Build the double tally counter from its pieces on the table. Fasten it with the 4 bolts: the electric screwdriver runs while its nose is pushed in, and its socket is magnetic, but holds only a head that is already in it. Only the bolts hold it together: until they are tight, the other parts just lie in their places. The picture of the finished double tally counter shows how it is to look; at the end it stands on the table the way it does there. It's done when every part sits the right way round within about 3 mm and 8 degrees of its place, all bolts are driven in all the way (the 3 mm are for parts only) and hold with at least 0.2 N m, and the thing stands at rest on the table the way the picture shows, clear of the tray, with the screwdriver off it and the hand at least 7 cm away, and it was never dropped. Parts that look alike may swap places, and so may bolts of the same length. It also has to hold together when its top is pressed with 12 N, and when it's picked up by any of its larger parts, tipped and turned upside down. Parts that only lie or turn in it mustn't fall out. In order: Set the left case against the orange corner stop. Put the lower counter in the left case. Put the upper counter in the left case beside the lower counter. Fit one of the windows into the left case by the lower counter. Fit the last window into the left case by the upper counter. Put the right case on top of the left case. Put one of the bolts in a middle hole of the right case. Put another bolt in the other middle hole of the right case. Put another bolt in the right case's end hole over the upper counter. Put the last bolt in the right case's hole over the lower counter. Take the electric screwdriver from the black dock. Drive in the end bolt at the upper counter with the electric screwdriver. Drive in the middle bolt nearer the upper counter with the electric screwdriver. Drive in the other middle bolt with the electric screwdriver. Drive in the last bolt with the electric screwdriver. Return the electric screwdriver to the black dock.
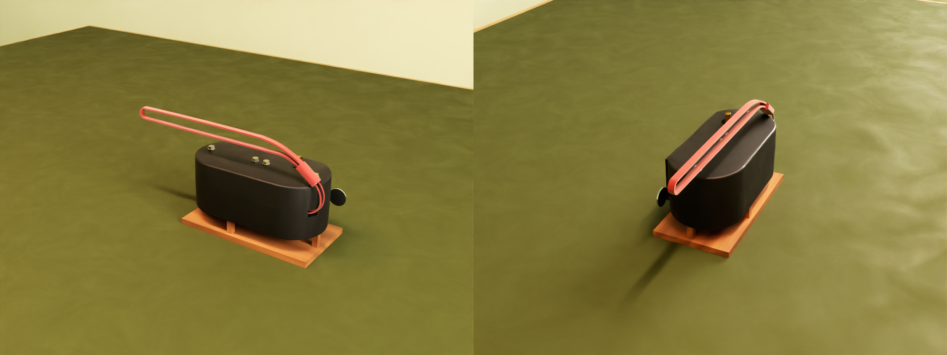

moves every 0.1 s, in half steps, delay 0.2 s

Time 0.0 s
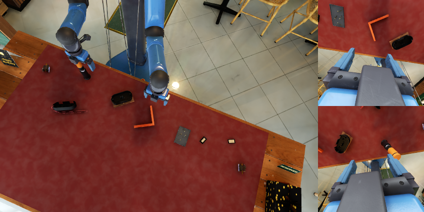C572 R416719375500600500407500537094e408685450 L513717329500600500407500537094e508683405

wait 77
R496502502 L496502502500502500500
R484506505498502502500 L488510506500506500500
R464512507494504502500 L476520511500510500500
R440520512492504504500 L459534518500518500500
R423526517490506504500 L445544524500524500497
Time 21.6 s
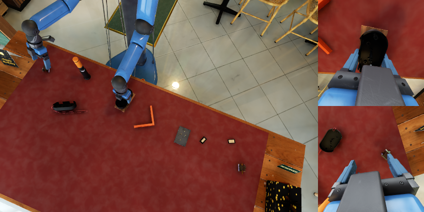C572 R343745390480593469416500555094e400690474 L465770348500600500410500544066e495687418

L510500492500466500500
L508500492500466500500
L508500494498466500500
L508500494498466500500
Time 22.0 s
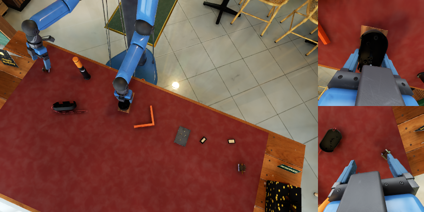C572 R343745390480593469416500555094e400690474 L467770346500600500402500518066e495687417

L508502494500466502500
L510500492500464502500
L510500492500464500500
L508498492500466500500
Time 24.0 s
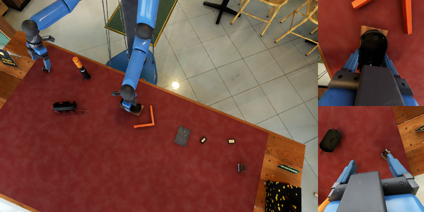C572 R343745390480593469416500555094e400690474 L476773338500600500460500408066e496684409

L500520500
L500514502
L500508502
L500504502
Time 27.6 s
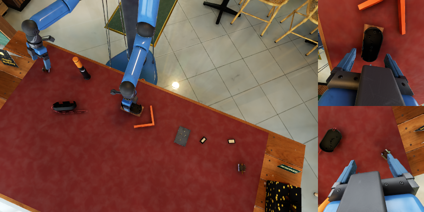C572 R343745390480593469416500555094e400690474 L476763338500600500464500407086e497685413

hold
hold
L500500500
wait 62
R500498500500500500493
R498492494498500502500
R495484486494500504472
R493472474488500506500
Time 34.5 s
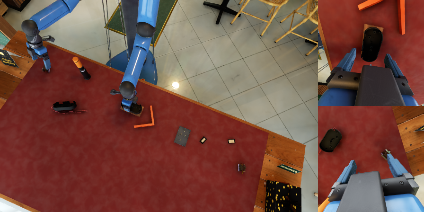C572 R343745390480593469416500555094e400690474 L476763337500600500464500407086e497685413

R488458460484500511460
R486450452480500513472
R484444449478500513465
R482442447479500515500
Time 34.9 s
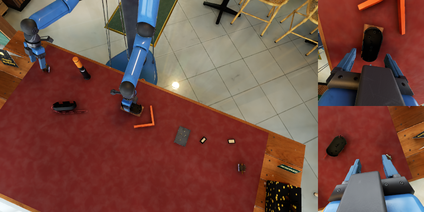C572 R341739384475589462416500555057e400690473 L476763337500600500464500407086e497685413

R482442447479500515483
R482442449479500515500
R484444453479500515500
R491454462482500511500
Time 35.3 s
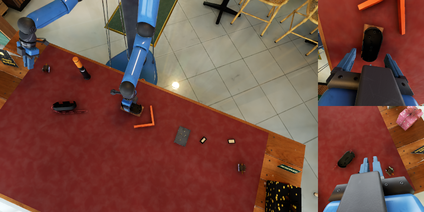C572 R337727372466579448416500555012e398690471 L476763337500600500464500407086e497685413

R493468474488500506500
R496482488492500504500
hold
hold
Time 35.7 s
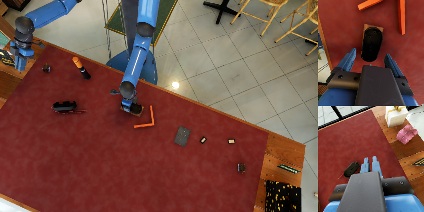C572 R335717364460568439416500555012e397689468 L476763337500600500464500407086e497685413

R500500500
hold
B500500501
B501498508
B504494520
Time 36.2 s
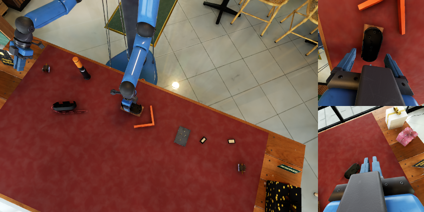C572 R335716363459567438416500555012e397690468 L476763337500600500464500407086e497685413

B507489534
B510485546
B512482557
B514480565
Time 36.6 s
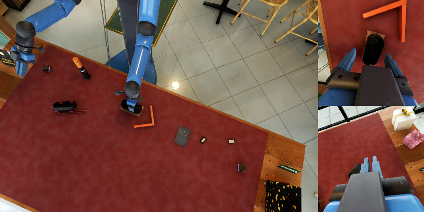C572 R341716353464567435412500548012e395690464 L484763338499600500472500404086e498685414

B515479570
B516478571
B515479569
B514480566
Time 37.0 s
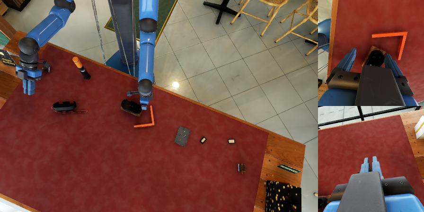C572 R358716328478567429404500530012e390690449 L501763342500600500491500400086e500685419

B512483558
B510486547
B507490534
B504493521
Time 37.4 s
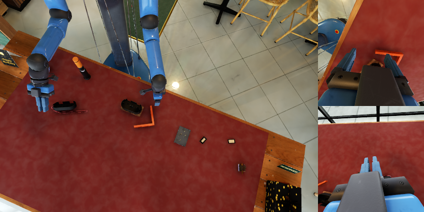C572 R379716308492567426401500511012e387689432 L517763349500600500511500401086e501685425

hold
hold
hold
hold
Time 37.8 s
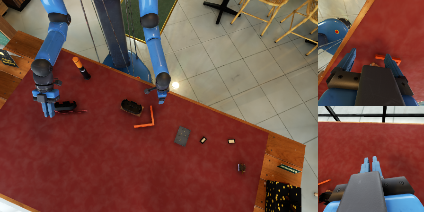C572 R385716303496567426400500506012e387689426 L521763352499600500516500401086e501685427

hold
hold
hold
hold
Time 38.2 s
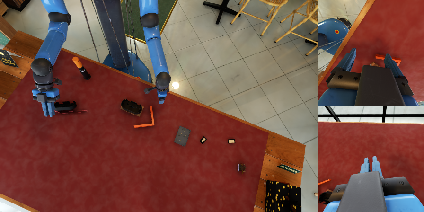C572 R385716304496567426400500506012e387690426 L521763352500600500516500401086e501685427

hold
hold
hold
hold
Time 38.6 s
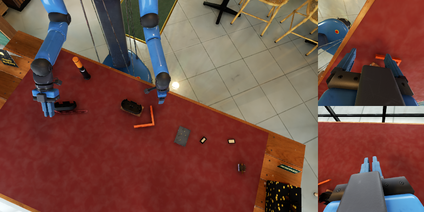C572 R385716303496567426400500506012e387690426 L521763352500600500516500401086e501685427

R495504504502500501500
R489512517508500502500
R478524534517502502500
R466540552525504504500
R458550566530502507500
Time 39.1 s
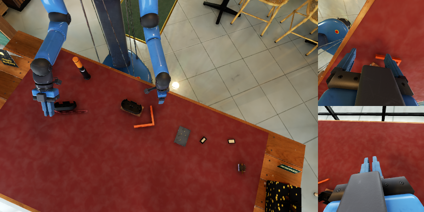C572 R384717305495569428400499506012e387690426 L521763352500600500516500401086e501685427

R455554571535502507500
R455554573537504508500
R452552574537504508500
R452552574535504507500
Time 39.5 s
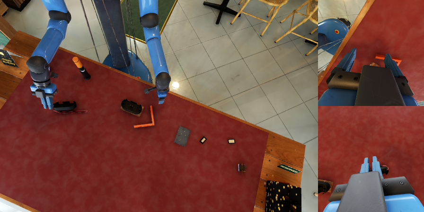C572 R375727319491583445400493507012e386690430 L521763352500600500516500401086e501685427

R452554574535504507500
R454552575537504508500
R455550573537504508500
R455548571535504507500
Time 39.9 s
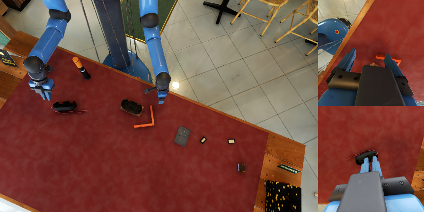C572 R365739335485594469401486507012e386690432 L521763352500600500516500401086e501685427

R455546573535504507500
R456546574537502508500
R456546574537502508500
R455546571535504507500
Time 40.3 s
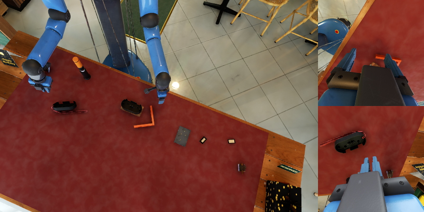C572 R355750351479598495402479505012e385690432 L521763352500600500516500401086e501685427

R454548571535504507500
R452548570537504508500
R455546571537504508500
R458544571534502509500
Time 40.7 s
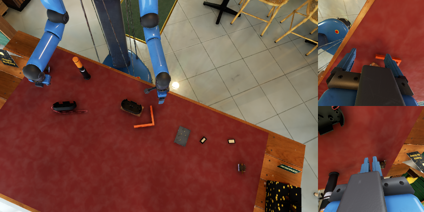C572 R345761368474594522404473501012e383690429 L521763352500600500516500401086e501685427

R458542571532502508500
R466534556527502505500
R476522537519502503500
R487512520510502503500
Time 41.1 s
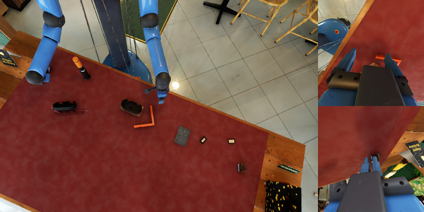C572 R335771384470583547405469495012e380689423 L521763352500600500516500401086e501685427

hold
R499500502502500501500
hold
hold
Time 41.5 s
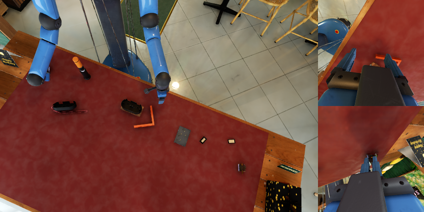C572 R331775389469578555406467493012e377688419 L521763352500600500516500401086e501685427

hold
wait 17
R498504504
R496508507
R494514511
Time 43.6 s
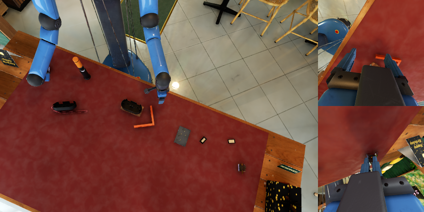C572 R331775389469577555406467493012e377688419 L521763352500600500516500401086e501685427

R492520516
R489522517
R490522515
R492516511
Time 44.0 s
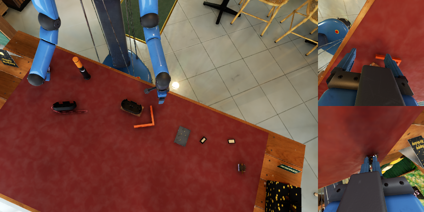C572 R330778391469577555406467493012e376687419 L521763352500600500516500401086e501685427

R494512511
R496508507
R498504504
R499502502
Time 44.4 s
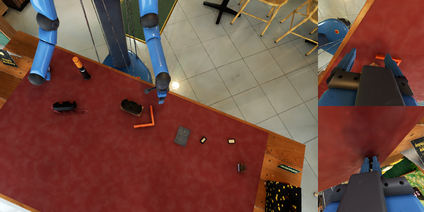C572 R328782394469577555406467493012e375687418 L521763352500600500516500401086e501685427

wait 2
R500498500500500500488
hold
R500500500
hold
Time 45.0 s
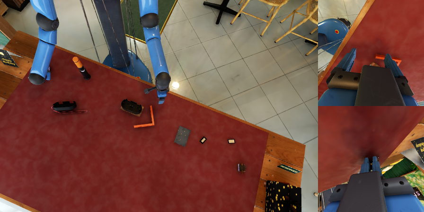C572 R328782395469577555406467493012e375687417 L521763352500600500516500401086e501685427

hold
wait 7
R500498500
R500496500
R500488500
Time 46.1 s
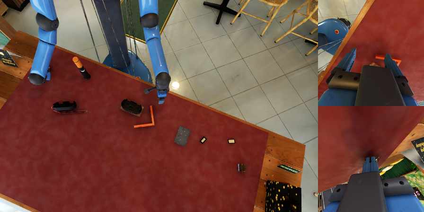C572 R328782395469577555406467493004e375687417 L521763352500600500516500401086e501685427

R499478502
R499468502
R501462503
R502466501
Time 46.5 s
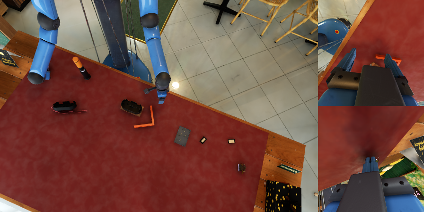C572 R328780395469578555406467493004e376688420 L521763352500600500516500401086e501685427

R502476501
R500486500
hold
hold
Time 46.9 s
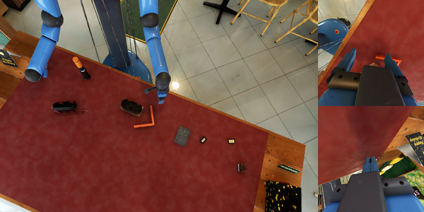C572 R328773395469578555406467493004e378689424 L521763352500600500516500401086e501685427

hold
hold
hold
hold
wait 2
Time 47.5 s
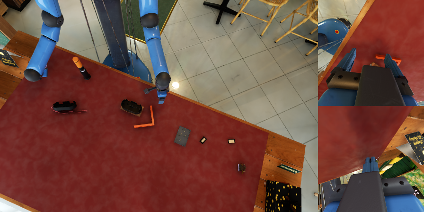C572 R328772395469577555406467493004e379689425 L521763352500600500516500401086e501685427

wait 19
R501498498499500502500
R503494495497504505500
R507490488495508513500
R512486481491512520500
R515482476490514524500
R517478477487514525500
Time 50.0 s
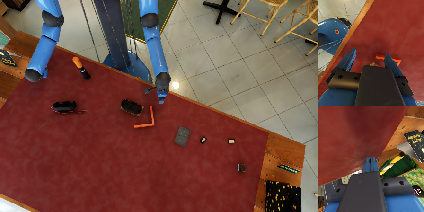C572 R329771393467577555407462497004e379689425 L521763352500600500516500401086e501685427

R518478475486516527500
R517478477484516526500
R517476477484516526500
R519476476482516525500
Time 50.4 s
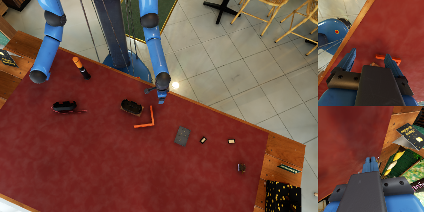C572 R332767388458575551417445511004e382689426 L521763352500600500516500401086e501685427

R521478477482514525500
R522478480481514524500
R521478482479514523500
R520478483479516523500
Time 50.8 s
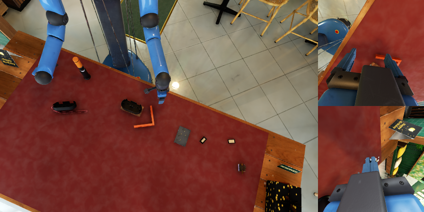C572 R337762383449572547431433528004e384690427 L521763352500600500516500401086e501685427

R523478483479516523500
R525478484478514520500
R525478484478512520500
R524478485477514522500
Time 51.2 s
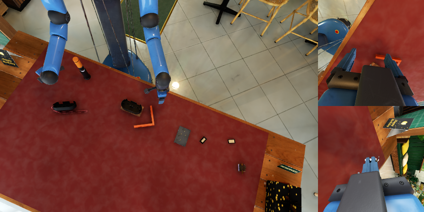C572 R342757379441570541448428547004e385690429 L521763352500600500516500401086e501685427

R524476485475514521500
R525476486475514518500
R525476486473514517500
R526478489473512517500
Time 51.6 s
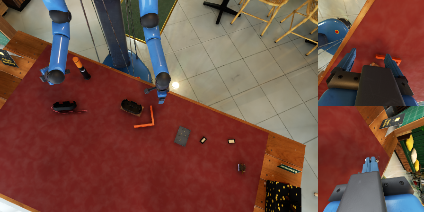C572 R347752375434567535466432564004e387690431 L521763352500600500516500401086e501685427

R528478490474512516500
R526476489472514515500
R525476491472514515500
R525478491472512515500
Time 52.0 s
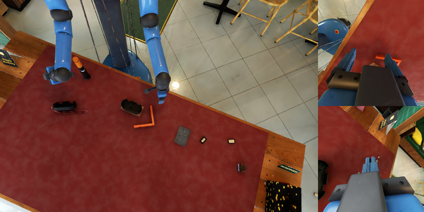C572 R353747372429564528481444580004e388690433 L521763352500600500516500401086e501685427

R526478493472512515500
R528478494471512512500
R527478496471512512500
R527476496469512511500
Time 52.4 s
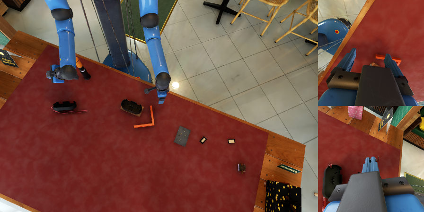C572 R359742370424562521495462592004e388690434 L521763352500600500516500401086e501685427

R527478496470512509500
R524480497470510509500
R519482499476508508500
R513486500484506505500
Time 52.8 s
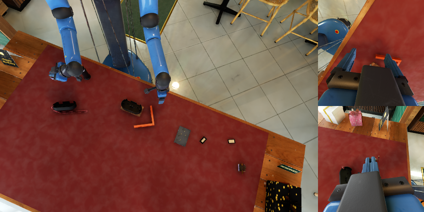C572 R365737369421559514506484599004e388691436 L521763352500600500516500401086e501685427

R508492502490504502500
hold
hold
hold
